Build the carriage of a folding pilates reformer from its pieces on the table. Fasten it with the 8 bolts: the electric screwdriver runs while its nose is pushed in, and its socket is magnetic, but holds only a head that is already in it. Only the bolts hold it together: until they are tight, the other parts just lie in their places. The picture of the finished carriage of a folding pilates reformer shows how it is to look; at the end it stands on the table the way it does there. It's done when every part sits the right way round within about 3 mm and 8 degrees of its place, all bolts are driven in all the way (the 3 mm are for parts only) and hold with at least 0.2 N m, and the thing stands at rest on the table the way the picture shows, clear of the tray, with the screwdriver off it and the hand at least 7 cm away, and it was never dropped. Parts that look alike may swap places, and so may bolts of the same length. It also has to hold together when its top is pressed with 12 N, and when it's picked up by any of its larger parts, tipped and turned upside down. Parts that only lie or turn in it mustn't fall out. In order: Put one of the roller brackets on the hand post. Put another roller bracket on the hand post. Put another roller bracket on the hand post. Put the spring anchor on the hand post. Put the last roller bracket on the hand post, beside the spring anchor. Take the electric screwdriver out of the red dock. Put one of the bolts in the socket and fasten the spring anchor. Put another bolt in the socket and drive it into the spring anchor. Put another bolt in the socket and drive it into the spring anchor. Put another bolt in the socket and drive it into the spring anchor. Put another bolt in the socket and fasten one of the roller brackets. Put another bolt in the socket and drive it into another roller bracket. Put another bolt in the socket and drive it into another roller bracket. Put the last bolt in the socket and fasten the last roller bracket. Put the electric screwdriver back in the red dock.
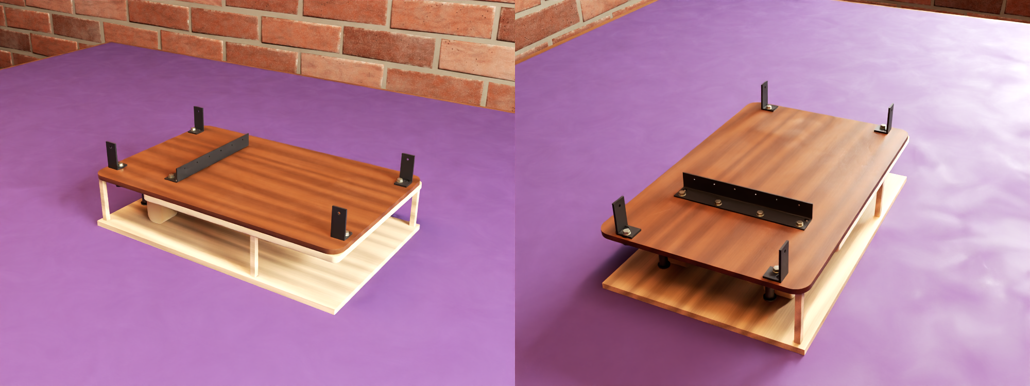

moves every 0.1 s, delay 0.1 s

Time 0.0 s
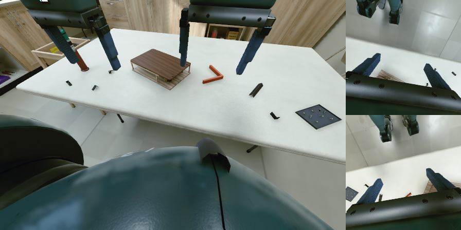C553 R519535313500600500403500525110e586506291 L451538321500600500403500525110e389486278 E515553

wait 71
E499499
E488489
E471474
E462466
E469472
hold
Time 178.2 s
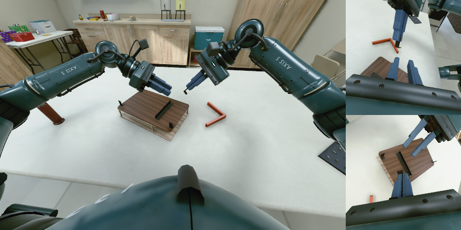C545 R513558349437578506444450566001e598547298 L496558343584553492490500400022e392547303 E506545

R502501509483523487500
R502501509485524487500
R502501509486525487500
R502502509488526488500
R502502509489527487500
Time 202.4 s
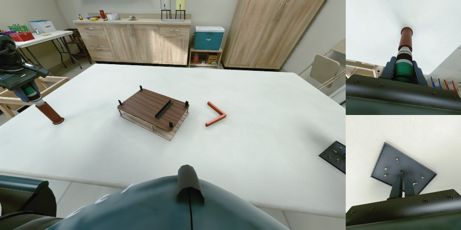C545 R665605304500600500466500406007e634540236 L350572352466594504490500401038e372528275 E506545

R499506500
R499506500
R500505500
R500503500
R500502500
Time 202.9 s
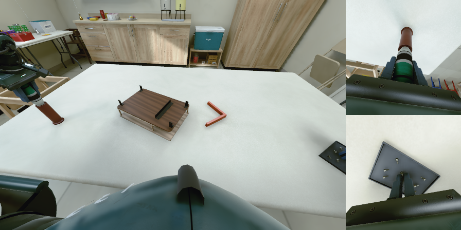C545 R665608304500600500466500406007e634541237 L350572352466594504490500401038e372528275 E506545

hold
hold
hold
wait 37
R500502500500500500493
hold
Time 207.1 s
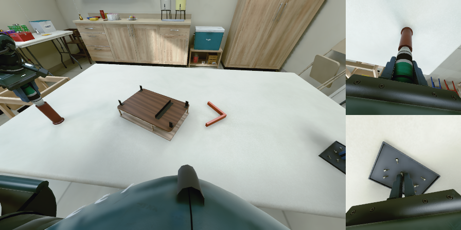C545 R665608304500600500466500406007e634541237 L350572352466594504490500401038e372528275 E506545

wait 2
R500501500 L500499500
R500497500 L500496500
R499491500 L500490500
R495483500501497501500 L500480500
R487481501502492504500 L501471500
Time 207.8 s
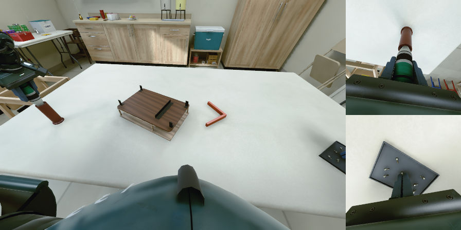C545 R665606304500600500466500406002e634540236 L350570352466594503490500401038e372528275 E506545

R476483502503485506500 L501466500
R465487502504479508500 L500465500e505486504
R457491502505474510500 L501465500
R454494502507471511500 L502465499
R452496502509470511500 L501465499
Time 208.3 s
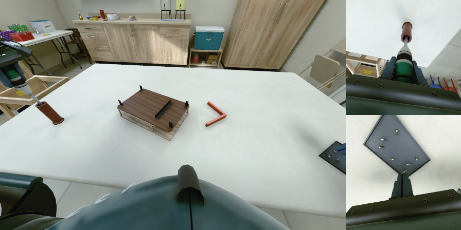C545 R650598305488599505497504400002e634538231 L350553352466594504490500401038e374522278 E506545

R451496502510471510500 L503468498500501499500
R450495502511472510500 L512472498500503498500
R450495502513472509500 L522479496499505497500
R451494503514472509500 L533488494498508495500
R452494503515473509500 L541495492498510492500
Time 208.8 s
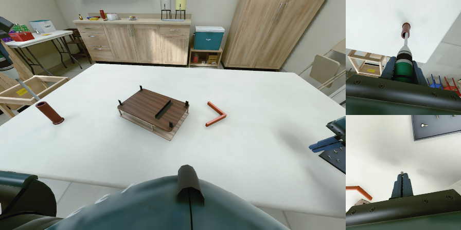C545 R623595306466593511547527416002e634537226 L355538351469595505485500401038e377516280 E506545

R452495502517473509500 L546498490499512491500
R451495501518474508500 L549498488499513491500e495501491
R450495502519475507500 L551500487499513491500
R450495503520476507500 L551501487499512491500
R450495503521477507500 L550502488499512491500
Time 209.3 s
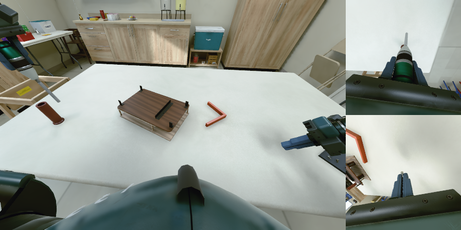C545 R595592307446582516574556462002e634537224 L380537345485599508463502407038e375518276 E506545

R451495502522477507500 L549501488500513491500
R453494501523478507500 L549501487501513492500e499499497
R453493501524480506500 L549500487501513492500
R453493501525481505500 L549499487501513491500
R453494501526482505500 L549499488502513491500
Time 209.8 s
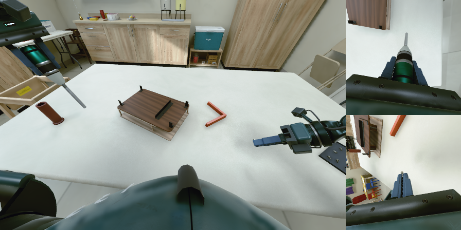C545 R568589308428566521570568522002e634538228 L407537338502599510443510419038e374518275 E506545

R454493502527483505500 L550499488503513491500
R454492502527483505500e500505521 L550499487503513491500
R454492501528485505500 L549500488503513491500
R454493501529486505500e498509526 L549500488504513492500
R453493502530488504500 L549499488504512492500e507496508
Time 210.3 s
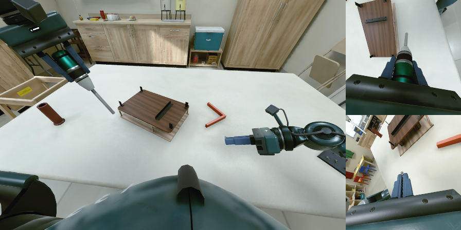C545 R542587309415547525548549573002e634543238 L434539332520597513427524436038e375518277 E506545

R455491503529489503500 L549497489504512492500
R460493501526491503500 L550498489505512491500
R467495501522493503500 L550500489506512491500e509493511
R477496500516496503500 L549498488506512492500
R487498499509498502500 L550497487506512492500
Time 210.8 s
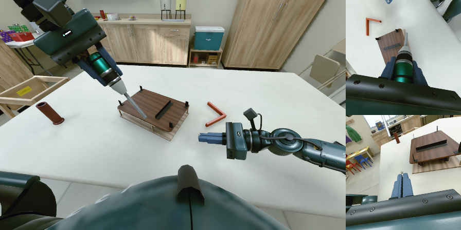C545 R519582310408528527530508595002e630551253 L461537325537592515419540457038e380514283 E506545

R495499499504499500500 L551498487507512492500e515492515
L549498488507511492500
R500500500500500500500 L544498489506510493500
R500500500 L536498491505508494500
L525498495504505495500e510494507
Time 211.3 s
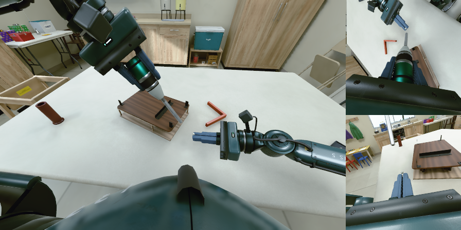C545 R516581310407524527528499596002e629553255 L487536319551584517418554481038e389509292 E506545

L514498498502503496500
L506498499
hold
hold
hold
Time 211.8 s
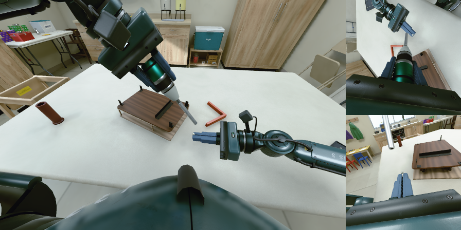C545 R516581310407524527528500596002e629553255 L494536317556581517420558487038e392507294 E506545

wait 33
L502499500501501501500
L505499500503502504500
L510499498505504508500
L517498495507506512500
L523497494509508516500
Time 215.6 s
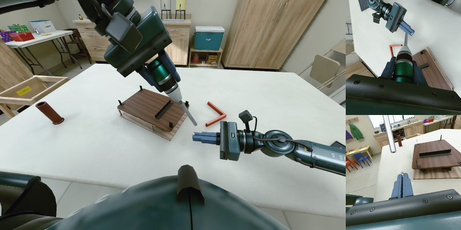C545 R516581310407524527528500596002e629553255 L498536317549585519414551494038e396504296 E506545

L527497492510509521500
L528498491510510522500e560465505
L527499491510511521500
L522500493508510518500
L517502496506507514500
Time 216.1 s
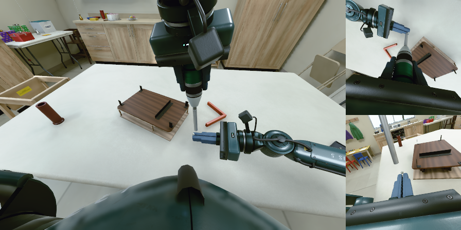C545 R516581310407524527528500596002e629554255 L512536312518594529402514518038e424487300 E506545

L511503499503504509500
L505503500502502504500
L501502500501501501500
L500500499
hold
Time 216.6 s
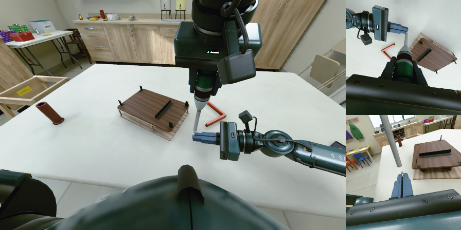C545 R516581310407524527528500596002e629553255 L516537312509594533403501524038e437484300 E506545

hold
hold
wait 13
R500499500500500501500
R501495499501500502500 L500499500500499501500
R502493499501500503500
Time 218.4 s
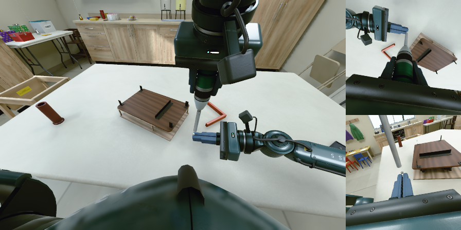C545 R516581310407523527528500596002e629554255 L516537312509594533403501523038e437484300 E506545

R501492499 L500499499500499500500
R500493500501500501500
R499494500 L499499500500498500500
R500495500 L500499500500497500500
R501497500 L500500500500496500500
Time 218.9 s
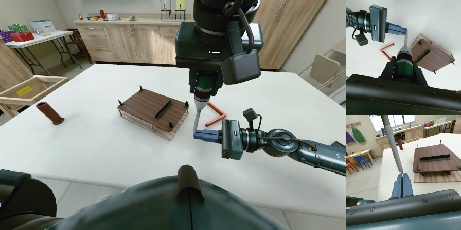C545 R516577309406520527528499596002e629554253 L516537312507594533402500520038e437484300 E506545

R501498499 L500500500500496500500
hold
R499499499 L500500500500502500500
R498499500 L500500501500505500500
L501500501500507500500
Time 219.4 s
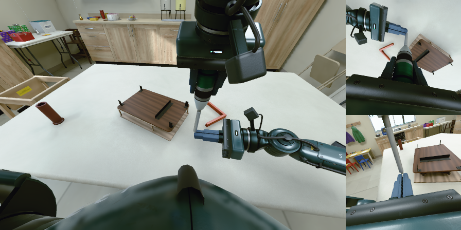C545 R516576309406521527528499596002e630553253 L516537312507594533402501519038e438484300 E506545

R499499501 L501500500500505500500
R500499501
R501499501 L500499499500498500500
L500499499500495500500
R502500501 L499500499500494500500e503495495
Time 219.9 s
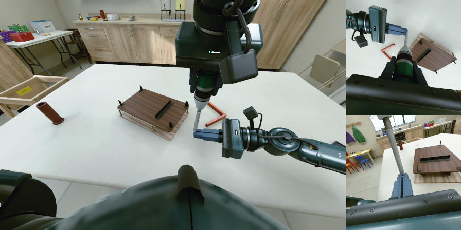C545 R516576310406521527528499596002e630553253 L517537312508594533402500522038e437484300 E506545

R502500500 L499500499500495500500
R501500498 L499500499499498500500
R500500498 L499499500499502501500
R499500499 L500499500500505501500
R498500500 L500499500500506501500
